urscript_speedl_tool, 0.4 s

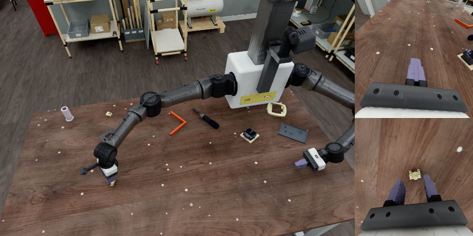R -349 986 505, -15 98 -13, -63 0 77, 44. L 557 984 551, -92 34 -18, -19 0 98, 0. Base. Camera 1824, -2 75 66, 100 2 0

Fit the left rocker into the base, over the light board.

speedl(in_tool([0.001, 0.003, 0.053, 0.00, 0.00, 0.00]), a=5) # right
rq_move(136) # right
speedl(in_tool([0.000, 0.000, 0.000, 0.00, 0.00, 0.00]), a=5) # left
rq_move(255) # left
set_base([0.000, 0.000, 0.000])
